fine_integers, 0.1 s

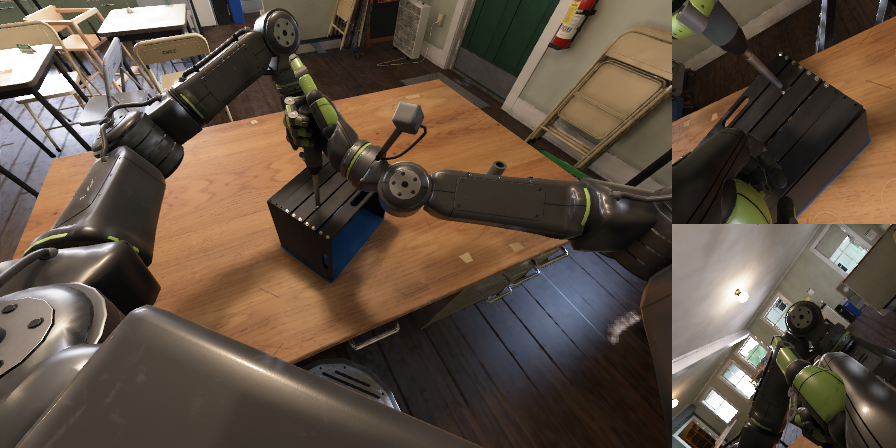R 376 238 414, -34 94 10, 93 32 16, 0, tips 64 95 80, 22 34 63, 6 32 58, -12 29 54, -28 42 70. L 513 273 236, 14 26 -96, 46 84 30, 2, tips 17 -34 106, 18 -60 108, 6 -43 74, -10 -40 66, -22 -39 59. Base. Camera 93 27 610, 56 20 -81, 35 -94 0
37604,23766,41351,-7996,-13564,-11072,0,6441,9500,7998,2169,3384,6278,552,3157,5823,-1161,2878,5394,-2815,4155,7003,51269,27263,23624,7469,29403,4444,225,1728,-3424,10630,1805,-5996,10805,606,-4303,7372,-962,-4002,6607,-2164,-3910,5930,0,0,0

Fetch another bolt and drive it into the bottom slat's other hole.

37481,23998,41367,-8019,-13607,-11055,0,6393,9521,8003,2172,3568,6175,535,3527,5611,-1197,3177,4986,-2825,4127,6823,51265,27258,23629,7470,29404,4444,199,1727,-3433,10630,1786,-5965,10796,597,-4326,7408,-965,-3998,6614,-2151,-3911,5936,6,-8,2
